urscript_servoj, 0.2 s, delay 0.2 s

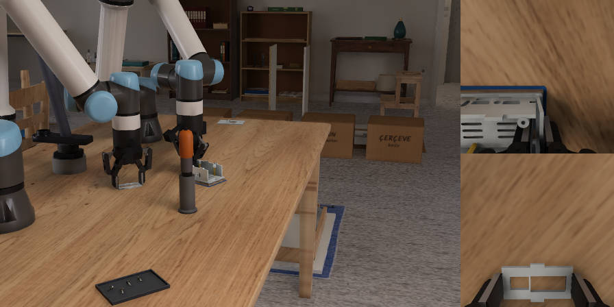R joints 39 4 143 147 90 87, 239 -100 19, -1 0 -100, -74 -67 1, 64. L joints 36 17 120 136 89 -80, 379 25 41, -1 0 -100, -91 42 1, 10. Camera 910 -1527 524, -25 93 -27, 97 26 0
servoj([0.6875, 0.0682, 2.4960, 2.5642, 1.5720, 1.5270]) # right
rq_move(63) # right
servoj([0.6197, 0.2986, 2.0892, 2.3677, 1.5620, -1.3892]) # left
rq_move(226) # left

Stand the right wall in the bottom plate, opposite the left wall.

servoj([0.6874, 0.0566, 2.4929, 2.5499, 1.5719, 1.5270]) # right
rq_move(90) # right
servoj([0.6225, 0.2906, 2.0901, 2.3671, 1.5671, -1.3864]) # left
rq_move(224) # left
